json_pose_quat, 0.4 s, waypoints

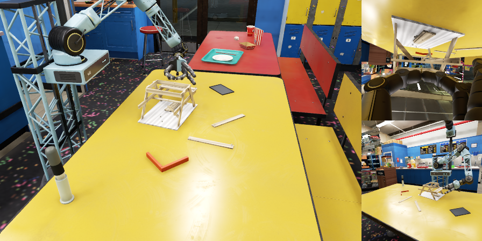R 574 216 129, 3 -92 -39, 100 4 -2, 0, tips 0 -13 158, 30 111 168, 0 10 160, -30 110 168. Base. Camera 826 -1326 729, -12 86 -49, 99 14 -1
{"arm": {"position": [0.574, 0.216, 0.129], "rotation": [0.393, 0.573, 0.606, -0.388], "gripper": 0.000, "thumb": [0.000, -0.013, 0.158], "index": [0.030, 0.111, 0.168], "middle": [0.000, 0.010, 0.160], "ring": [-0.030, 0.110, 0.168]}, "base": [0.000, 0.000, 0.000]}

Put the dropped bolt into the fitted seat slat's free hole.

{"arm": {"position": [0.514, 0.180, 0.141], "rotation": [0.481, 0.506, 0.579, -0.422], "thumb": [0.000, -0.011, 0.157], "middle": [0.000, 0.007, 0.159]}}
